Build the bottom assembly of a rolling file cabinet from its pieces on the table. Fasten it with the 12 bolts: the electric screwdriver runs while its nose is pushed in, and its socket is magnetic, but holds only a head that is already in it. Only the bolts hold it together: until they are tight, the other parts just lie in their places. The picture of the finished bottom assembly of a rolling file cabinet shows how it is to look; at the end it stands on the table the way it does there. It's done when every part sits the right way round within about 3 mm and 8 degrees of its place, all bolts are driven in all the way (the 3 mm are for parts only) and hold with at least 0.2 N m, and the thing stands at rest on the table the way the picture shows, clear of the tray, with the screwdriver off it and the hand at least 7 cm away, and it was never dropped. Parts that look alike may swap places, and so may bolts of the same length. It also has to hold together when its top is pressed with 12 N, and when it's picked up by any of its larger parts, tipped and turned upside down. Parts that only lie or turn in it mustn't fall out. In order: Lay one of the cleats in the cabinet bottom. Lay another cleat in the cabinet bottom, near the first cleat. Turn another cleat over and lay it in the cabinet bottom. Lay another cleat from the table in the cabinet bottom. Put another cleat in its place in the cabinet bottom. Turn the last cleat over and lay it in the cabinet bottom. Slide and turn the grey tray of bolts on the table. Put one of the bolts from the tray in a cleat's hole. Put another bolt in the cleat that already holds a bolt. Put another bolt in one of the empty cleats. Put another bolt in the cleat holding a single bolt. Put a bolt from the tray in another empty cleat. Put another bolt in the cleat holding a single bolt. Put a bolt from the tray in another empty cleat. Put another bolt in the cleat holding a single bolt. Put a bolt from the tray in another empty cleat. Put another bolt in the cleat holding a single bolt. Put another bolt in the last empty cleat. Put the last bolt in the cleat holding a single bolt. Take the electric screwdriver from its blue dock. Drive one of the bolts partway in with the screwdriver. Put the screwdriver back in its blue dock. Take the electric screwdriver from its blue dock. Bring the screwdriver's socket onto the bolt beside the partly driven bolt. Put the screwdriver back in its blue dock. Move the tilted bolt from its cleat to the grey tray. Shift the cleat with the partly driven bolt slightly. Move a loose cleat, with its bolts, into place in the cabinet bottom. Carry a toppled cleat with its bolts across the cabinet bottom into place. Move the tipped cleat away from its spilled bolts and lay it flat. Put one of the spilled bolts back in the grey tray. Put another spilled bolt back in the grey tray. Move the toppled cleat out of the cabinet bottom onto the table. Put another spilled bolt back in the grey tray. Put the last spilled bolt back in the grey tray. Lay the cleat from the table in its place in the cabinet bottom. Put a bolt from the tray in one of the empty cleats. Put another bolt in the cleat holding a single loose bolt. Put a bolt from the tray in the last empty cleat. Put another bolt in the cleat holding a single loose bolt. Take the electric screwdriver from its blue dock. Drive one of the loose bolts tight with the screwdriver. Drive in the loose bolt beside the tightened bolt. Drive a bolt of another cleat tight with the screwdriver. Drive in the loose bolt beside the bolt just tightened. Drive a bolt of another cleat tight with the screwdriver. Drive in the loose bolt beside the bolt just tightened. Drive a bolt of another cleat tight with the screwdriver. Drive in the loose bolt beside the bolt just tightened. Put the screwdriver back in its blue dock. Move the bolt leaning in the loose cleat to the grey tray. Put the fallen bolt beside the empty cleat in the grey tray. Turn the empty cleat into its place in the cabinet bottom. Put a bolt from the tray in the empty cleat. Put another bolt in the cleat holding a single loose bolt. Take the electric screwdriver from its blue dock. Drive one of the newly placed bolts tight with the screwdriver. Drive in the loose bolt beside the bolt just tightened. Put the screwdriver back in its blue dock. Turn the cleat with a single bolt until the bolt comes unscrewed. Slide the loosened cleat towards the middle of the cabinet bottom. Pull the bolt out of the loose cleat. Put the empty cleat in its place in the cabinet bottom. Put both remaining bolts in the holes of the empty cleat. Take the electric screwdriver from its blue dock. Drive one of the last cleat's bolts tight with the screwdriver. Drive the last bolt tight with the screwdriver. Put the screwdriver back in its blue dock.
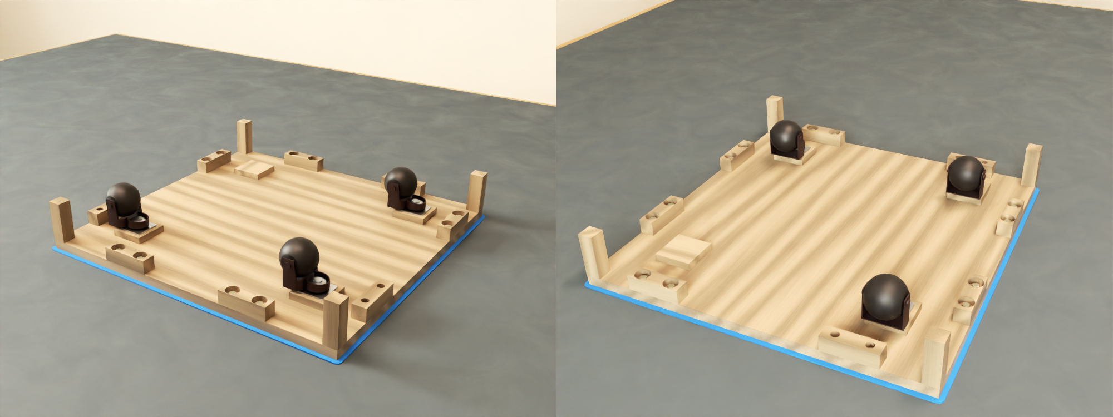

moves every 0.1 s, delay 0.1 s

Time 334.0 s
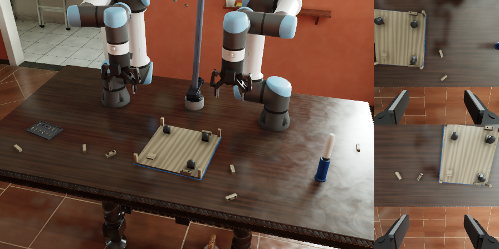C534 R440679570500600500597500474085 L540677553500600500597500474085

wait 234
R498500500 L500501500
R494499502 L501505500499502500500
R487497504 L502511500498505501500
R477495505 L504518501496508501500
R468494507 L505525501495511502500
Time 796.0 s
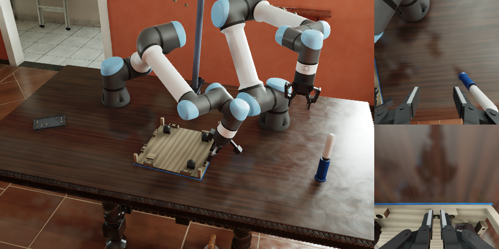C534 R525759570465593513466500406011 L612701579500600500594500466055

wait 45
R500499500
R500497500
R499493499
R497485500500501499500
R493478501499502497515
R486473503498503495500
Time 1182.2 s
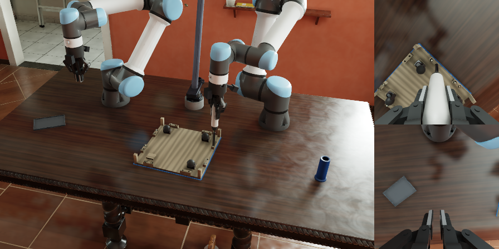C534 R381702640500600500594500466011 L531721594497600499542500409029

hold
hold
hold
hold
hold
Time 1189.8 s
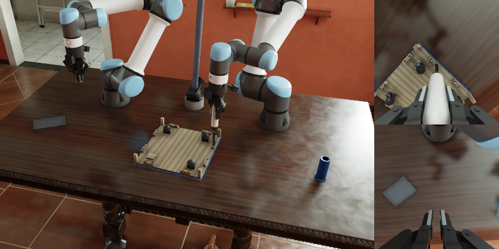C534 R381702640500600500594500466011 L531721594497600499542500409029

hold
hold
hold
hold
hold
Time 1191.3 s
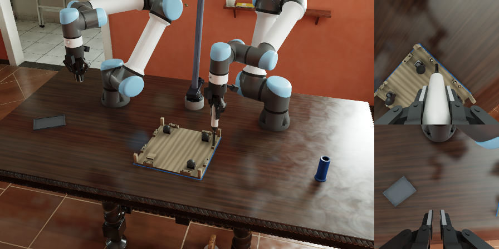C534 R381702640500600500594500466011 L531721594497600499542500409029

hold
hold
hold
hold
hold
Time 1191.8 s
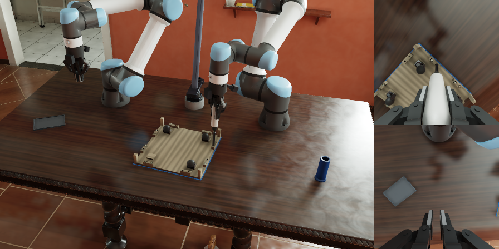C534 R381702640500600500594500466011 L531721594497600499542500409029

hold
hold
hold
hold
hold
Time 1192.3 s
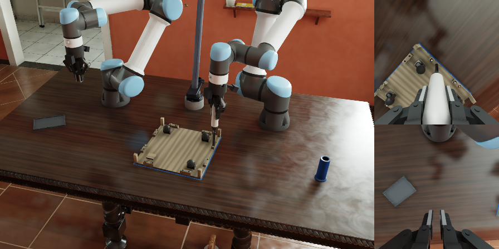C534 R381702640500600500594500466011 L531721594497600499542500409029

hold
hold
hold
hold
hold
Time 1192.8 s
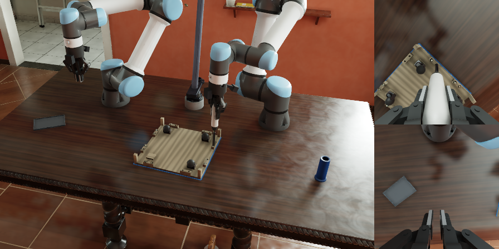C534 R381702640500600500594500466011 L531721594497600499542500409029

hold
hold
hold
hold
hold
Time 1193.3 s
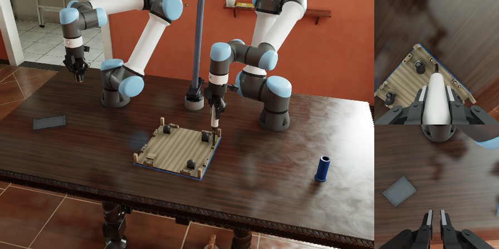C534 R381702640500600500594500466011 L531721594497600499542500409029

hold
hold
hold
hold
hold
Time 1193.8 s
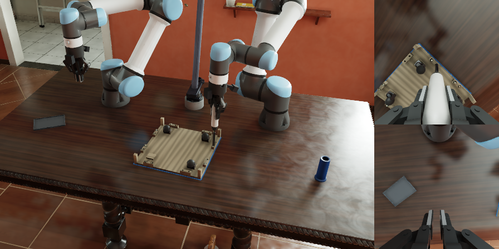C534 R381702640500600500594500466011 L531721594497600499542500409029

hold
hold
hold
hold
hold
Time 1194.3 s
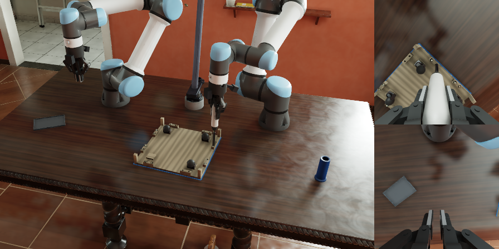C534 R381702640500600500594500466011 L531721594497600499542500409029

hold
hold
hold
hold
hold
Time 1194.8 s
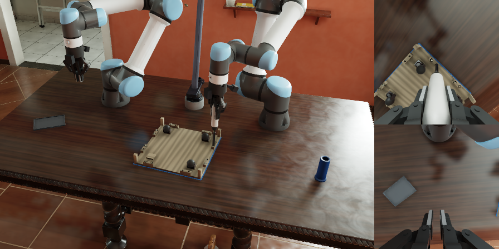C534 R381702640500600500594500466011 L531721594497600499542500409029

hold
hold
hold
hold
hold
hold
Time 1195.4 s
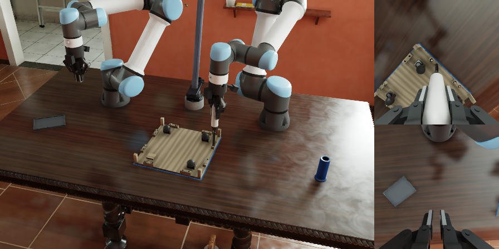C534 R381702640500600500594500466011 L531721594497600499542500409029

hold
hold
hold
hold
hold
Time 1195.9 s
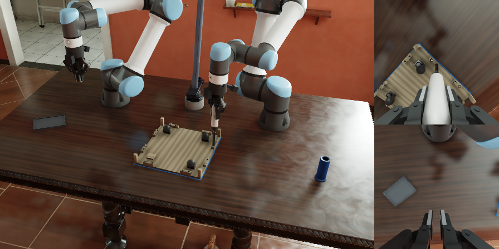C534 R381702640500600500594500466011 L531721594497600499542500409029

hold
L500502500
L501506500
L501510500
L501508501
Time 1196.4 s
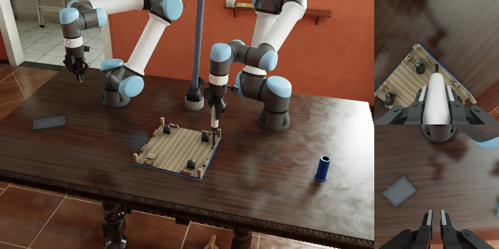C534 R381702640500600500594500466011 L531722594497600499542501409029

hold
hold
hold
L500505501
L501506501
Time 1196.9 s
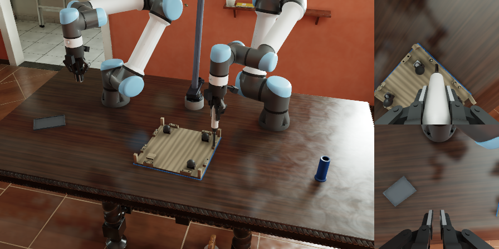C534 R381702640500600500594500466011 L531723594497600498542500409029

L501505501501500499500
L501506501
hold
hold
hold
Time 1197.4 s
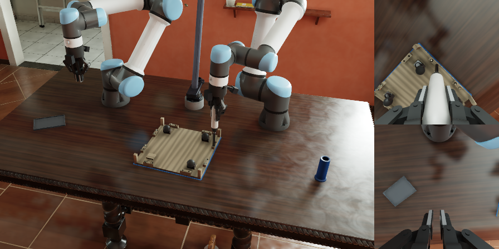C534 R381702640500600500594500466011 L531723594497600500543501410030

hold
hold
L501507501
hold
hold
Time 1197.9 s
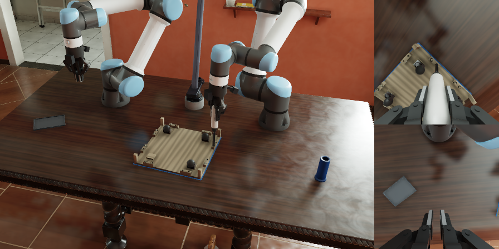C534 R381702640500600500594500466011 L531723594496600498542500409029

hold
L501506501
hold
hold
hold
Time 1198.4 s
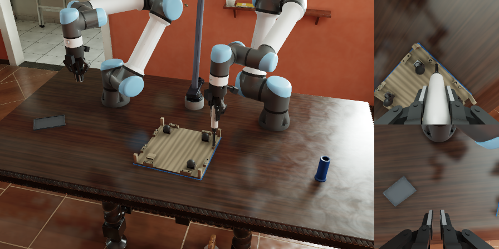C534 R381702640500600500594500466011 L531723594496600498542500409029

hold
hold
hold
hold
L502501501
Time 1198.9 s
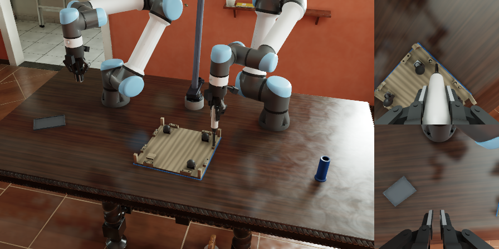C534 R381702640500600500594500466011 L531723594496600498542500409029

L502497502
L501494501
L500493500
L500493500
L500496500
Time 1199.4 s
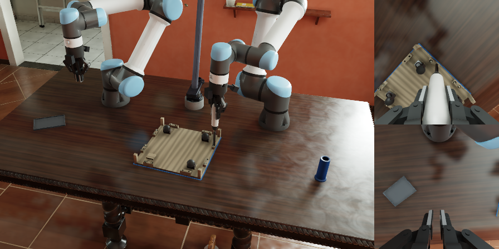C534 R381702640500600500594500466011 L531720595497600499542500409029

hold
hold
hold
hold
hold
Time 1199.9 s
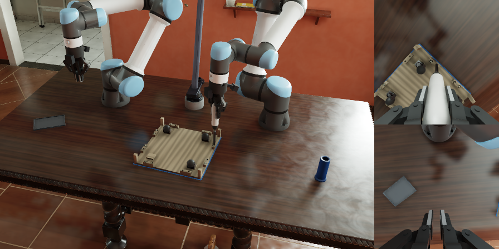C534 R381702640500600500594500466011 L531720595497600499542500409029

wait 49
L500497499
L500495499
L500495500
L499494500
L497492499
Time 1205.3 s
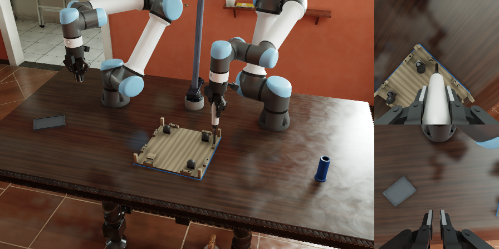C534 R381702640500600500594500466011 L531718594497600499542500409029

L495492497
L494494497
L494496497
hold
hold
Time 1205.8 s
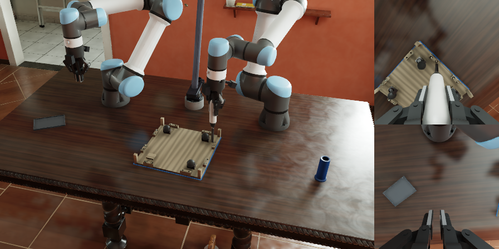C534 R381702640499600500594500466011 L529715593498600499542500409029

hold
L499499500
hold
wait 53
L504498499
L509496497
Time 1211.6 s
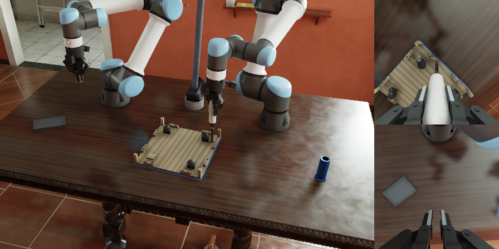C534 R381702640500600500594500466011 L529715593497600499542500409029

L516493493
L523489489
L532486485
L540483483
L544482482
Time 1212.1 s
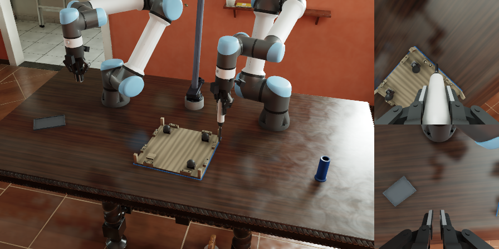C534 R381702640500600500594500466011 L541710588497600499542501409029

L546482481
L546483481500500499500
L546483481
L547484480
L548487479
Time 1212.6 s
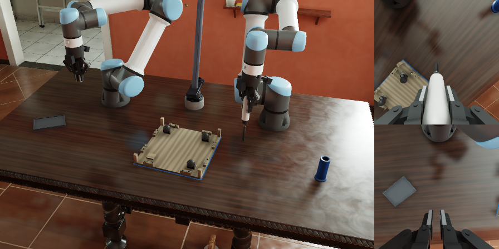C534 R381702640500600500594500466011 L566701577496600499542501409029

L549489479500500500500
L549489479
L548491479
L549492479
L548494480
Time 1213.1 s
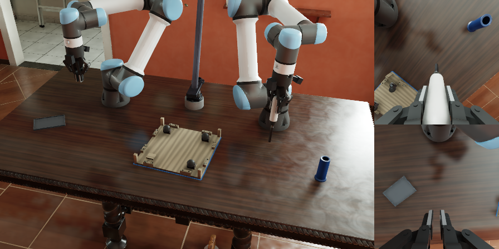C534 R381702640500600500594500466011 L592696566495600499542501409029

L548495480499500499500
L548497480
L549497480
L549499481500500500500
L548501481
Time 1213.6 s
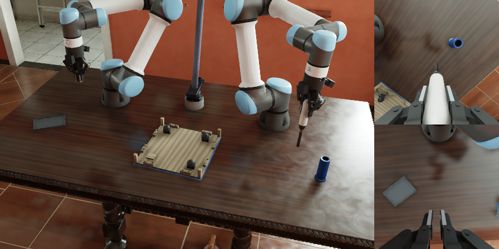C534 R381702640500600500594500466011 L618694555495600499542501409029

L543503483
L535503486
L526501489
L517500493
L509499496
